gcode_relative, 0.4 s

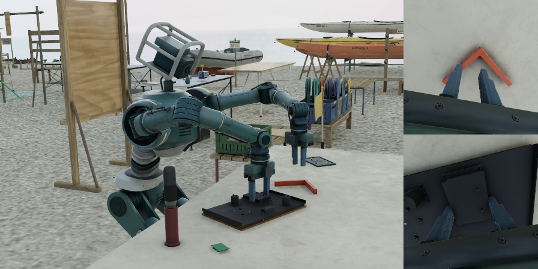R 465 -142 796, -1 0 -100, 40 91 -1, 59. L 526 146 853, 1 1 -100, 91 -40 0, 29. Base. Camera 1063 -1772 1379, -44 88 -20, 90 44 -3

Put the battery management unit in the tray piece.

T1 G91 G1 X-0.1 Y-0.6 Z-3.9 A0.1 B-0.2 C0.1 S49.0
